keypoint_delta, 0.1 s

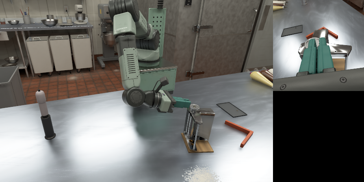R 205 369 642, 95 23 21, 21 0 -98, 6. Camera 579, 1 44 90, 100 -1 0

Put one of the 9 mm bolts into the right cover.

R501500499502501494499501506
